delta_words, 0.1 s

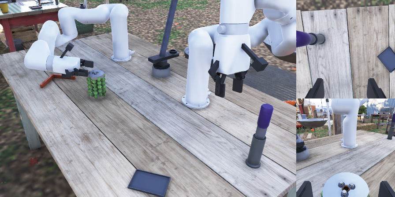R -274 504 1130, 99 12 -7, -7 0 -100, 89. L 229 363 681, 2 98 -19, -85 -8 -51, 62. Camera 644, 0 51 86, 100 0 0

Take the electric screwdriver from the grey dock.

R right 0 L right 53 up 3 near 6 tipaway 5 ccw 2 tipleft 1
